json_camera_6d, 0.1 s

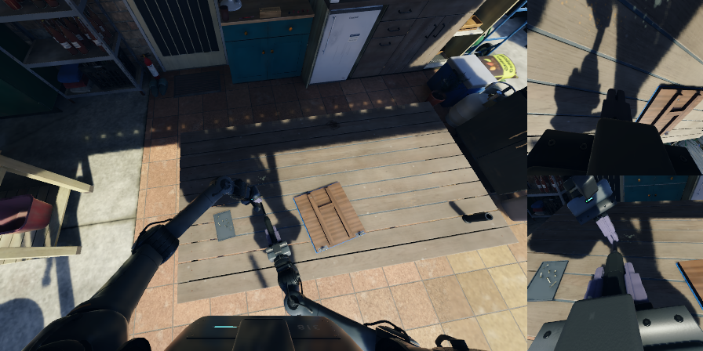R 34 257 813, -30 -70 64, 93 -36 4, 29. L -25 125 919, 39 31 87, 83 -52 -19, 1. Base. Head 0 69. Camera 1001, 0 -36 -93
{"right": {"position": [0.034, 0.257, 0.813], "rotation": [-0.206, -0.611, -0.764, 0.932, -0.361, 0.037], "gripper": 0.029}, "left": {"position": [-0.025, 0.125, 0.919], "rotation": [-0.395, -0.793, 0.464, 0.830, -0.524, -0.189], "gripper": 0.001}, "base": [0.000, 0.000, 0.000], "head": [0.001, 1.200]}

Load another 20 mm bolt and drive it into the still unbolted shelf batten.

{"right": {"position": [0.033, 0.255, 0.814], "rotation": [0.194, -0.709, -0.678, 0.935, -0.075, 0.347], "gripper": 0.000}, "left": {"position": [-0.023, 0.127, 0.919], "rotation": [-0.393, -0.791, 0.470, 0.830, -0.525, -0.190], "gripper": 0.000}, "base": [0.000, 0.000, 0.000], "head": [0.002, 1.200]}
